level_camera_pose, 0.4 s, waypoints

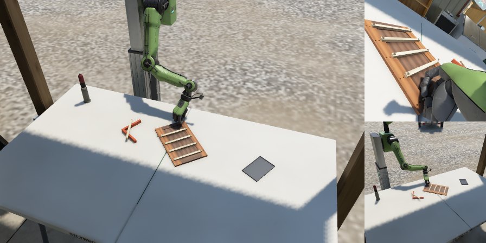R -16 1182 1378, -1 100 -1, -65 -1 -76, 0, tips 12 40 105, 24 52 107, 6 44 76, -10 41 68. Base. Camera 1197, -1 65 76, 100 1 0
R496796595499600499435499424000t500500500i500500500m500500500r500500500 B500500500

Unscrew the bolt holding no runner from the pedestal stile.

R496796594499600500435499424002t504494500i497507500r500500499
